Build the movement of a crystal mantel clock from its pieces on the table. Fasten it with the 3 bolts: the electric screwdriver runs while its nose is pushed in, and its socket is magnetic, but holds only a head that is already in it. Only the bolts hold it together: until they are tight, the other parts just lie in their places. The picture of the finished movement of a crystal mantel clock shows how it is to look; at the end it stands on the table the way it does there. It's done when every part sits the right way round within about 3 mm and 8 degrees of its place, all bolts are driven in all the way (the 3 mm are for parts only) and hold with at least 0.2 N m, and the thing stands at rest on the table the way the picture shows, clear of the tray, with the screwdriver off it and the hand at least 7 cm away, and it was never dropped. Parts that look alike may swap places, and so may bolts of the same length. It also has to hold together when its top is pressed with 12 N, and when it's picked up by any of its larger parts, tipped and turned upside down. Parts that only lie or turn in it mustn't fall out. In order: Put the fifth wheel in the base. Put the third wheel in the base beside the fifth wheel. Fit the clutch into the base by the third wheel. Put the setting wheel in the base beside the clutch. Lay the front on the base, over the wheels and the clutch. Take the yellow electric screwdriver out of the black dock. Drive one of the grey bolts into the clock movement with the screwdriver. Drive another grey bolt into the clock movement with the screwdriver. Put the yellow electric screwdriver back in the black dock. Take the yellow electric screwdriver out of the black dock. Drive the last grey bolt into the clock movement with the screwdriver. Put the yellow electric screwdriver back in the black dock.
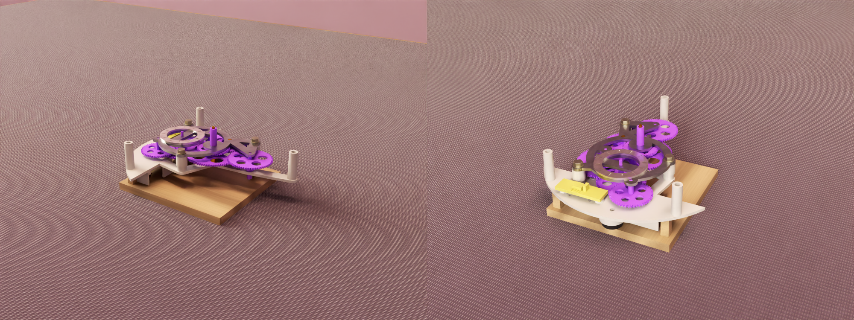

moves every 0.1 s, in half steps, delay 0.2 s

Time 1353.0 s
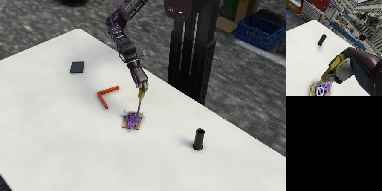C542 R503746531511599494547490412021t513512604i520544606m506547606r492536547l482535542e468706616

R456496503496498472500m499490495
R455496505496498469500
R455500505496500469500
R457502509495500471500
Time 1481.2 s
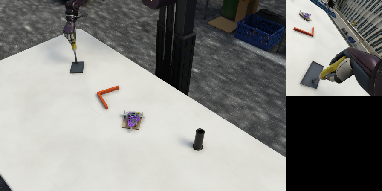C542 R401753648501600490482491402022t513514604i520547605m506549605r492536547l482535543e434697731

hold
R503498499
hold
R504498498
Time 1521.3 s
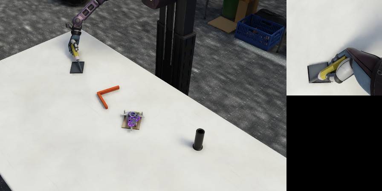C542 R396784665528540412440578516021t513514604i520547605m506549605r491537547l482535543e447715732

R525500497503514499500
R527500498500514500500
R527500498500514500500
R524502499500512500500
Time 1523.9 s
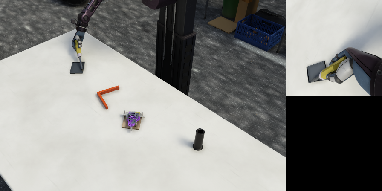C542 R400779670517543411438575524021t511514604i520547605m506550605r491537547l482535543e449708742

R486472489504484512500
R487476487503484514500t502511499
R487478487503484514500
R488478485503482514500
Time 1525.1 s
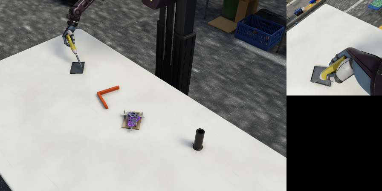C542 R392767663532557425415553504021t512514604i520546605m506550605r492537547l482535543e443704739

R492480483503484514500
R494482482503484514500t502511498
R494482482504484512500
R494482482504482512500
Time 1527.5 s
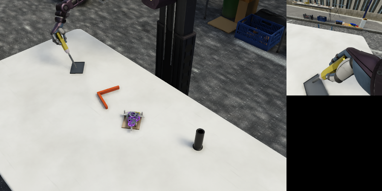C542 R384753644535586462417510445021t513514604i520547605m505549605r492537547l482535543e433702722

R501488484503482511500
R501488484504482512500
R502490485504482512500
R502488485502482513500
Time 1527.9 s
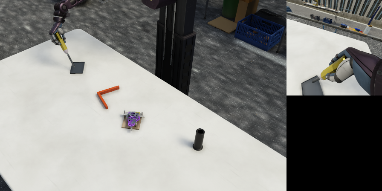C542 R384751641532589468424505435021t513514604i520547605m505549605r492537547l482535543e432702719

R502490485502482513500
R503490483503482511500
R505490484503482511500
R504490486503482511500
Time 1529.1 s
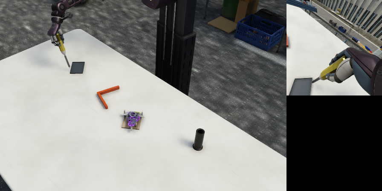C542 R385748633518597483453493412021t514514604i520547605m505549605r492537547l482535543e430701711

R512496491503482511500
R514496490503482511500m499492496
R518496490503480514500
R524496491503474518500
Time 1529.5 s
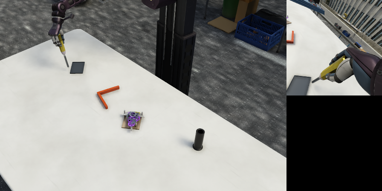C542 R386748632512598486465491407021t514514604i520547605m505549605r492537547l482535543e429701711

R528498494503472518500t499511498m500493497
R518500497503482511500
hold
R503498499
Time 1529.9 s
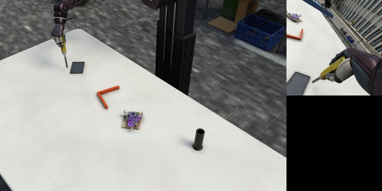C542 R390747630503599489482490402021t514514604i520547605m505549605r492537547l482535543e429701711

hold
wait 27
Rt499512498
hold
hold
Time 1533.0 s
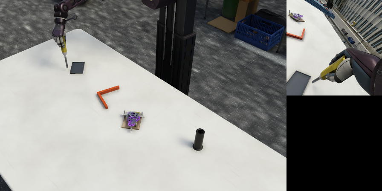C542 R390748630503599490483490402021t513514604i520547605m505549605r492537547l482535543e430701711

hold
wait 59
Rm499492496
hold
hold
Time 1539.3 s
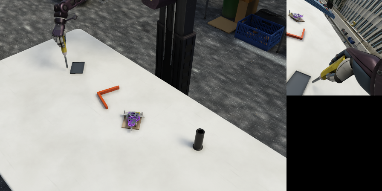C542 R390748630503599490483490402021t513514604i520547605m505549605r492537547l482535543e430701711

Rm500493497
hold
hold
hold
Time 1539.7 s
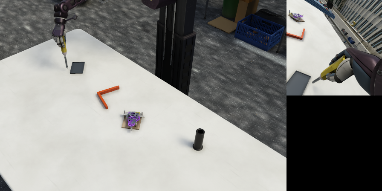C542 R390748630503599490483490402021t513514604i520547605m504549605r492537547l482535543e430701711

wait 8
R505490496496508502500t499511498
R510480492492520505500
R512474491490526505500
R512474491490528505500
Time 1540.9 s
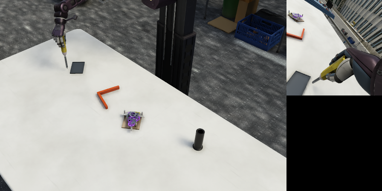C542 R390747630502599489481489402021t513514604i520547605m504549605r492537547l482535543e430701711

R512474491488528504500e504500524
R512476491488528504500
R514476490488528504500
R514476490489528507500
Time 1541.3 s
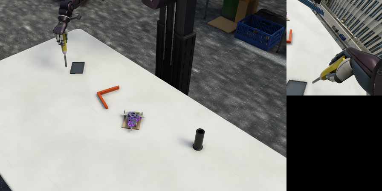C542 R392743628496598482464482409021t513514604i520547605m504549605r492537547l482535543e431702716

R515474491489528507500
R514474490490528505500
R509480494492520502500
hold
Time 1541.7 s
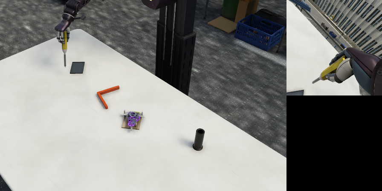C542 R394739626489596476448473419021t513514604i520547605m504549605r492537547l482535543e433705718

hold
R503498499
hold
hold
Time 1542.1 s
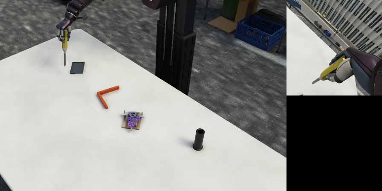C542 R394736625486595473442470425021t513514604i520547605m504549605r492537547l482535543e434707718

hold
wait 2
B500500505
B500501514
B500502525
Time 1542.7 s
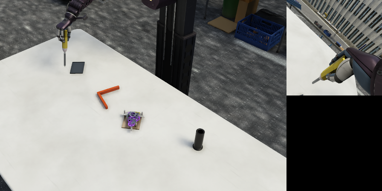C542 R394737625486595473442470424021t513514604i520547605m504549605r492537547l482535543e434707718

B501502536
B501503546
B501503554
B501504561
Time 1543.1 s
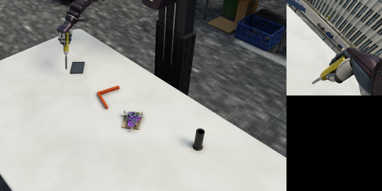C542 R399737615488595472447470421021t512514604i520547605m504549605r492537547l482535543e432707710

B501504568
B501505573
B501505577
B501505580
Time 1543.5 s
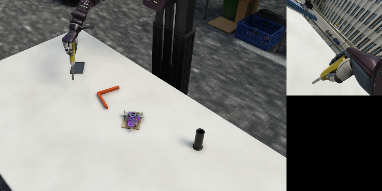C542 R412737589493595471462470412021t512514604i520547605m504549605r492537547l482535543e428707689

R504496500499500502500 B501505580
Rm500492496 B501505576
B501505574
B501504570
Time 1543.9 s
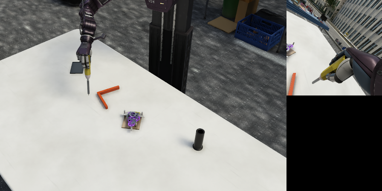C542 R437737561500595470484470406021t512514604i520547605m504549605r492537547l482535543e429707662

B501504564
B501504557
B500503548
B500502538
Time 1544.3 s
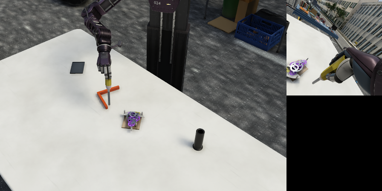C542 R464737541506595470504470405021t513514604i520547605m504549605r492537547l482535543e435707638

B501502528
B501501517
hold
hold
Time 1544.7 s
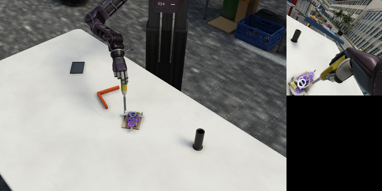C542 R482736533510595471516470406021t513514604i520547605m504549605r492537547l482535543e440707625

hold
hold
hold
hold
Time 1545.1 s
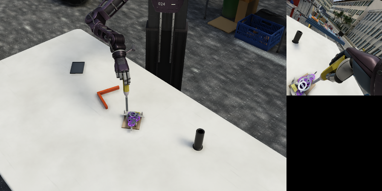C542 R483736532510595471517470406021t513514604i520547605m504549605r492537547l482535543e441707624

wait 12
Rt500511498
hold
hold
hold
hold
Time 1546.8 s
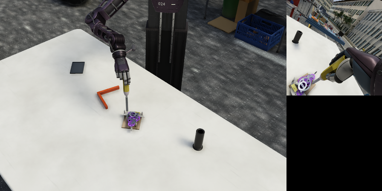C542 R483737532510595471517470406021t513514604i520547605m504549605r492537547l482535543e441707624

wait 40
R501496503500496500500
R498496503500486500500
R493496503500474500500
R489494503499468497500
R487492502499466497500
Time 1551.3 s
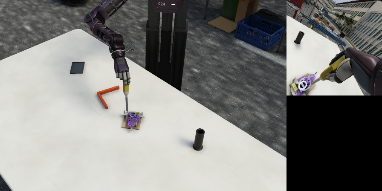C542 R483736532512595472523470407021t513514604i520547605m504549605r492537547l482535543e440706624

R487498502499466497500
R490506501499468497500
R494518501498480499500
R499524502
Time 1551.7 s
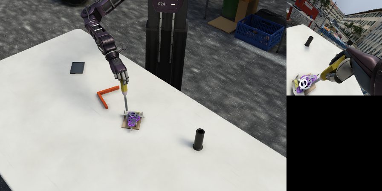C542 R480736532519595475542469415021t513514604i520547605m504549605r492537547l482535543e436700624

R502526504500498500500
R503520502
R503510502
hold
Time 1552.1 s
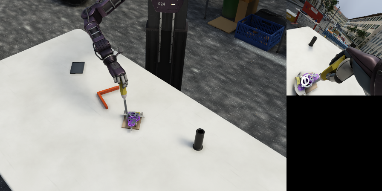C542 R479741532522595476547468418021t513514604i520547605m504549605r492537547l482535543e437700623

hold
hold
hold
hold
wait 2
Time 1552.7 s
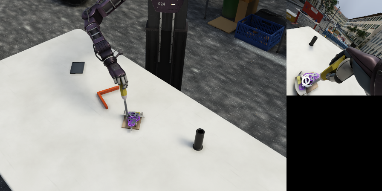C542 R479742532522595476547468418021t513514604i520547605m504549605r492537547l482535543e438701623

hold
hold
hold
hold
hold
hold
hold
hold
hold
hold
hold
hold
Rm500493497
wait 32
R503498502
R502500504
hold
R501500503
R502500504
hold
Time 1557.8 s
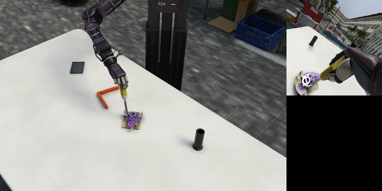C542 R479743532522595476547468418021t513514604i520547605m504549605r492537547l482535543e438701623

R503500502
R502500501
R502502501
hold
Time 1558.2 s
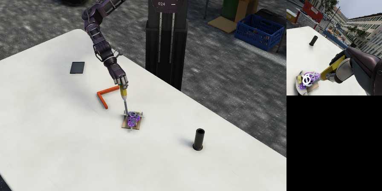C542 R479744532522595476547468418021t513514604i520547605m504549605r492537547l482535543e438702624

R503500502
R503500502
R503500502
R503500502
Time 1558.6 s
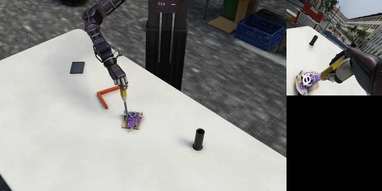C542 R479744532522595476547468418021t513514604i520547605m504549605r492537547l482535543e438702624

R503500502
R502502501
Ri499496499
R503500502
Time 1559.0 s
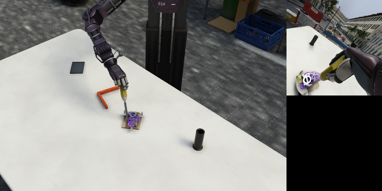C542 R480745532522595476547468418021t513514604i520547605m504549605r492537547l482535543e438702623

R503500502
R503502502
R502496501
hold
R502496501
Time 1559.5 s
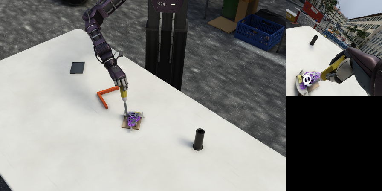C542 R480746532522595476547468418021t513514604i520546605m504549605r492537547l482535543e438703623

hold
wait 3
Rt499512498
hold
hold
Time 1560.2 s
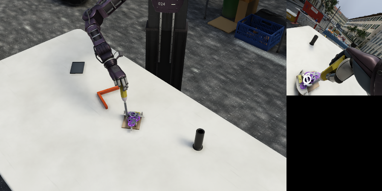C542 R480745532522595476547468418021t513514604i520546605m504549605r492537547l482535543e438703623

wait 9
Rt500512498
hold
hold
hold
hold
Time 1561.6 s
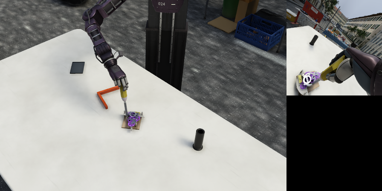C542 R480745532522595476547468418021t512514604i520546605m504549605r492537547l482535543e438703623

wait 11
Rm500492496
hold
Rt501512498
hold
hold
Rt500512498
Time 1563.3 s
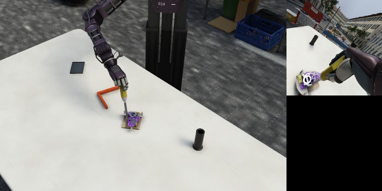C542 R480745532522595476547468418021t512514604i520546605m504549605r492537547l482535543e438703623

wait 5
Rt499512498
hold
hold
hold
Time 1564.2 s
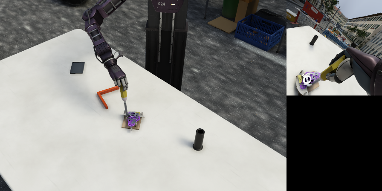C542 R480745532522595476547468418021t513514604i520546605m504549605r492537547l482535543e438703623

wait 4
R504498500502498501500
R508498495505498503500
R510496487510500506500
R514496481514500508500
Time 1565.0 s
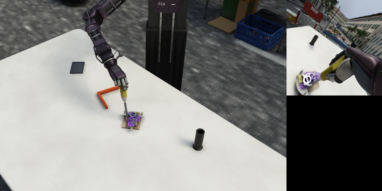C542 R480745532522595476548468418021t513514604i520546605m504549605r492537547l482535543e438703623

R518496476514500511500
R518498476515500510500
R518498476515500510500
R515500479514500508500
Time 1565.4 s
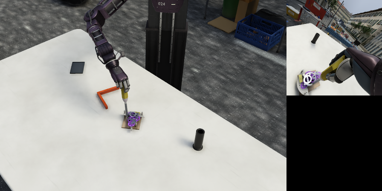C542 R482745529517597484550478416021t513514604i520546605m504549605r492537547l482535543e442701617

R511500486509500508500
R506498494
hold
R501496503
